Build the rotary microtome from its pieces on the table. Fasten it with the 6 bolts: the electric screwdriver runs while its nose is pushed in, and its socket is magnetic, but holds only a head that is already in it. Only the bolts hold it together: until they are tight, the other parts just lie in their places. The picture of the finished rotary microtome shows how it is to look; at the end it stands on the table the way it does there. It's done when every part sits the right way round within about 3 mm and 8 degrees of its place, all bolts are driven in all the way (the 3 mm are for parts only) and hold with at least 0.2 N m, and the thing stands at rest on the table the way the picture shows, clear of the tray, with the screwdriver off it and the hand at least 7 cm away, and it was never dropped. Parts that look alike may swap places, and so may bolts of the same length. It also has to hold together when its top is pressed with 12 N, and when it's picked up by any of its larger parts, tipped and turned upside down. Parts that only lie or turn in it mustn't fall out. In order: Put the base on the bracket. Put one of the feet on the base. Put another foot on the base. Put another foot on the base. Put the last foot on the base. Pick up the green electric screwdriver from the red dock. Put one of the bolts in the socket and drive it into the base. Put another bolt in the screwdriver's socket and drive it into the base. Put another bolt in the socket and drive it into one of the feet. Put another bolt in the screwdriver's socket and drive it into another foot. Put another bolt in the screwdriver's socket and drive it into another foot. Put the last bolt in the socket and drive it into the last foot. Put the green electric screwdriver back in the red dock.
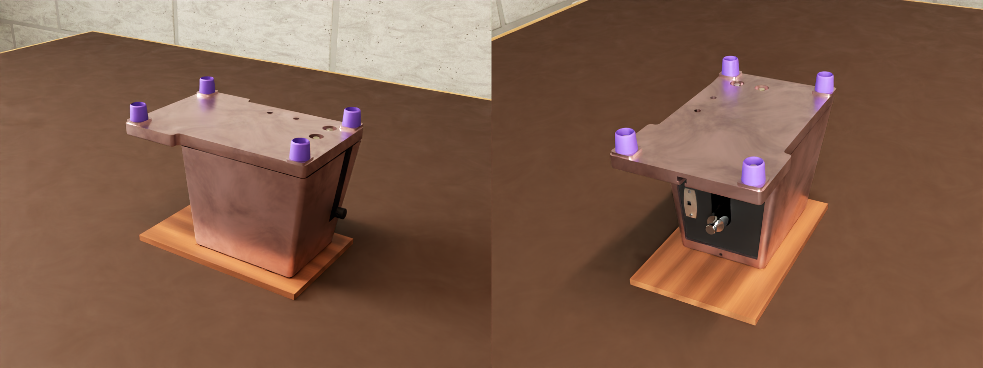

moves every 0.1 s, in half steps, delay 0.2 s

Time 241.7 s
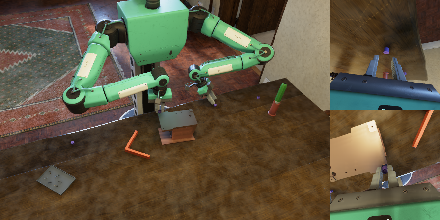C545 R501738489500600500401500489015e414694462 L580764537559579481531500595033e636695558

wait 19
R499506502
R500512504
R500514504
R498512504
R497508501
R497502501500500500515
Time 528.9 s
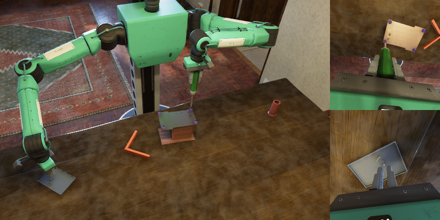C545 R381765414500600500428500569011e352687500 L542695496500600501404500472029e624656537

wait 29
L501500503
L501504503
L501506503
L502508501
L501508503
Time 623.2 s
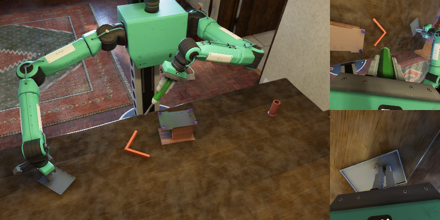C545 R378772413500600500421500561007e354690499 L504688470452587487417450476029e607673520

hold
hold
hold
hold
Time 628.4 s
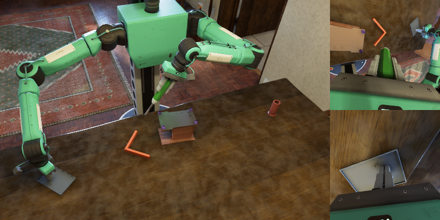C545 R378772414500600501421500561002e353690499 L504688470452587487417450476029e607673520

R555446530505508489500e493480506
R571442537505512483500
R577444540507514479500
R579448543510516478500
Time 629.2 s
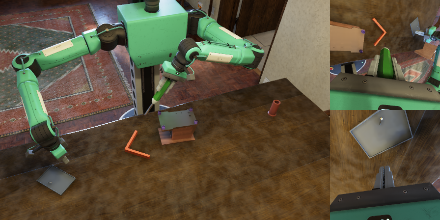C545 R400754425519598506431509572002e349683504 L504688470452587487417450476029e607673520

R590454550512516477500
R590454548514516478500
R592456544514516478500
R593456542514514478500
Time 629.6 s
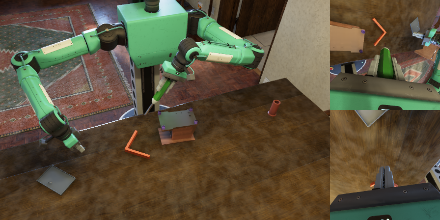C545 R418744435535593510442513580002e348682506 L504688470452587487417450476029e607673520

R591456546514514478500
R590458548516514479500
R591460550516514479500
R593462553517514477500e510504487
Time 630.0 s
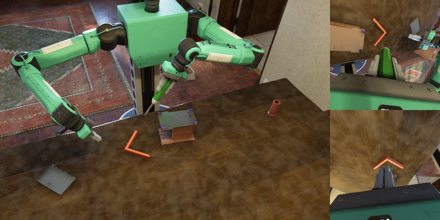C545 R437736444550585515453512587002e348682505 L504688470452587487417450476029e607673520

R593464553518512477500
R592466550518512479500
R591470546517512481500
R590476543513510484500 L501496503
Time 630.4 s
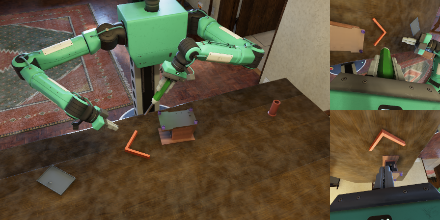C545 R456728454564575519463507593002e350683503 L503688470452587487417450476029e607672520

R585486539512506488500
R573498534508504491500e527520468
R553508523
R533508514
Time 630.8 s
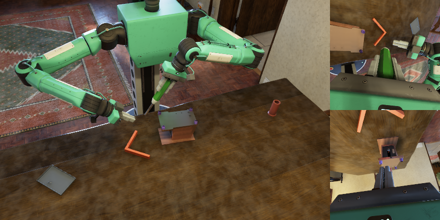C545 R475723462573565522470501595002e354688497 L503688470452587487417450476029e607672520

R518506508501500498500
R509504504
R505500504
hold
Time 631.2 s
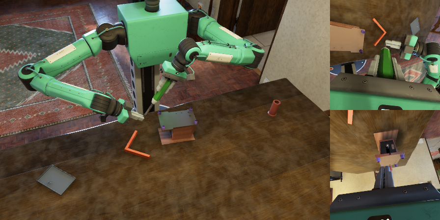C545 R483725465575562523471500596002e358690494 L503688470452587487417450476029e607672520

hold
hold
hold
hold
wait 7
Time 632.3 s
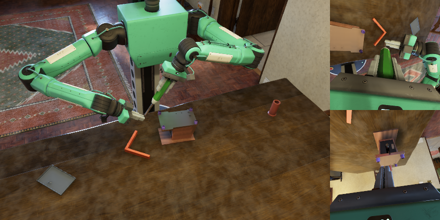C545 R483726466575562523471500596002e358691493 L503688470452587487417450476029e607672520

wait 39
L501498503
L498500504
L497502503
L495504502
L496506500
L497506503
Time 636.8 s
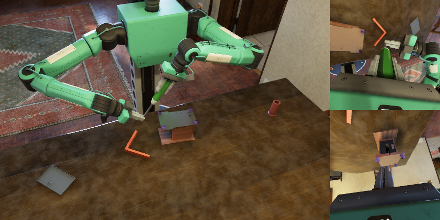C545 R483726466575562523471500596002e358691493 L503689470452587487417450476029e606673519

L497506503
L497508503
L497508503
L497506503
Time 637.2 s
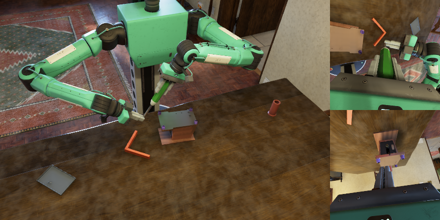C545 R483726466575562523471499596002e358691493 L502690470452587487417450476029e606673519

L497506503
hold
hold
hold
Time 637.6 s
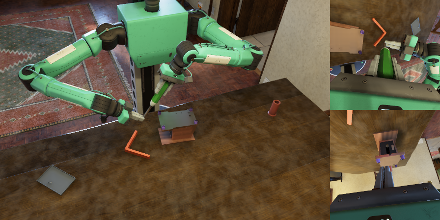C545 R483726466575563523471499596001e358691493 L502691470452587487416451476029e606674519

L498500504
L498498504
L501496503
L503496503
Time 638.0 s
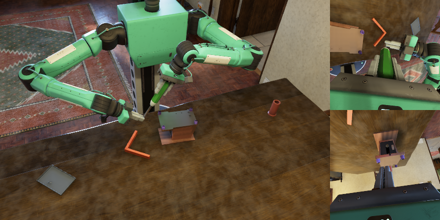C545 R483726466575563523471500596002e358691493 L502691470452587487416450476029e606674519

hold
hold
hold
hold
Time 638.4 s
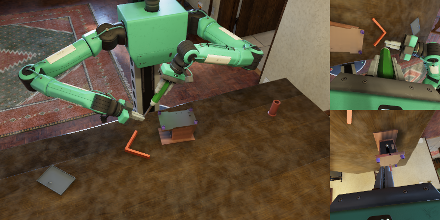C545 R483726466575562523471500596002e358691493 L502690470452587487416450476029e606674519

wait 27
R503498503498500499515
R503498503498500499512
R501498503
hold
hold
hold
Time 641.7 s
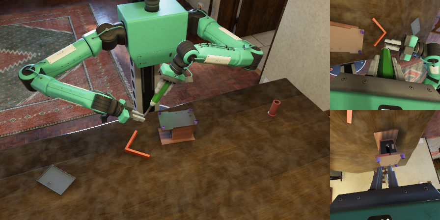C545 R483726466575562522471500596014e358691493 L502691470452587487417450476029e606674519

R499498502
R496492500
R487488499502502501500 L503494503
R473482493505506504500 L506490502502500496500
R456482485509510508500 L507488499502500490500
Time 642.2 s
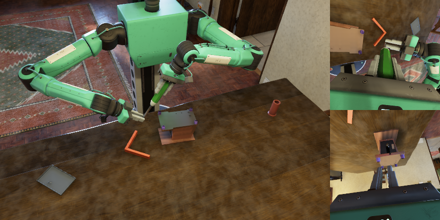C545 R483725465575562522471500596014e358690494 L502691470452587487417450476029e606674519

R440488476518518514500 L509486495504500480500
R431500468528530521500 L510484491507500473500
R423510462537540529500 L512486488510500467500
R422520460542548533500 L512490488509500465500
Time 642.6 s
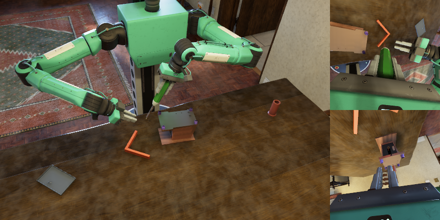C545 R474723462573565521479492597014e354687498 L503689469459590489413457476029e603670518

R424524459544552534500 L510500487510500463500
R426526459541556535500 L510508487509500465500
R426528459540558535500 L508516491508500471500e453472484
R425530461538560534494 L507522494504500480500
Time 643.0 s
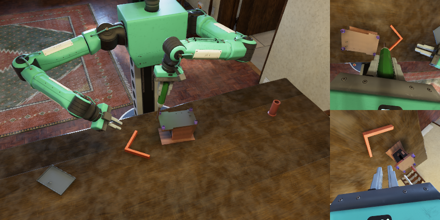C545 R456727452563575519521460589014e351683502 L505689465486599497405486473029e593659513

R425532461535562535500 L505522498502500490500
R426532459533564534500 L504520502502500496500
R429532456531566533500 L503510503501500498500
R428530456530568532500 L501504503
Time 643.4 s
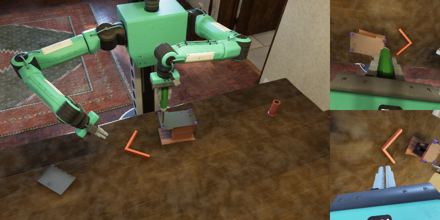C545 R442733444553583516561450562006e349681503 L506693464499600501404499473029e586656511

R427530457526570531500 L501500503
R425532461524570530500
R428534460520570528500
R431536459518572529500
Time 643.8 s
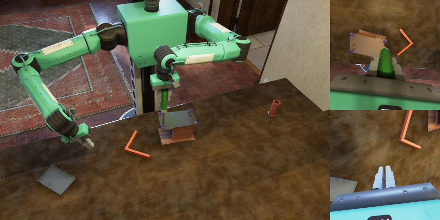C545 R425741433538592512592461507006e350682503 L506695464500600501404500473029e586657510

R429536456516574529500
R431536457512574527500e512504481
R429536456510574526500
R429536456507574525500
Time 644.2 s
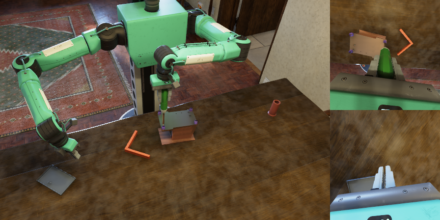C545 R410749424525597508587482455006e351683501 L506695464500600501404500473029e586657510

R429536458505574524500
R430538461501574522500 L500496504
R433538463499566522500
R440536468497554516500
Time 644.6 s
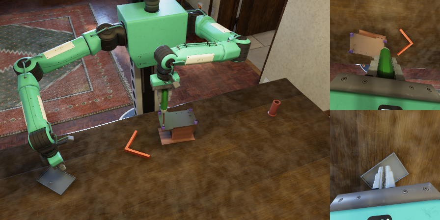C545 R396756416513599505559496419006e353684498 L506695464500600501404500473029e586657510

R458528475497538512500
R471516485497524507500
R489506495498510504500
hold
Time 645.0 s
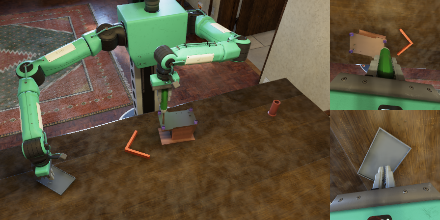C545 R383765408502600501520501402006e356687495 L506695464500600501404500473029e586657510

hold
R501496503
hold
hold
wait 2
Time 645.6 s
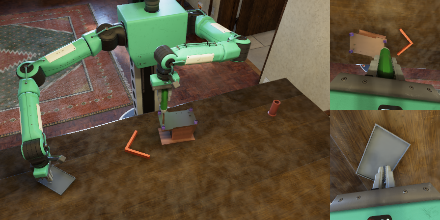C545 R382765407501600501518501402006e356687495 L506695464500600501404500473029e586657510

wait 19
L501500503
L503504503
L503506503
L504506502
L503506503
L501506503
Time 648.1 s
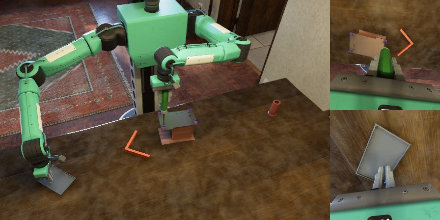C545 R382765407501600501518501402006e356687495 L507697464500600501404500473029e586658510

L501506503
L501508503
L502508505
L502508505
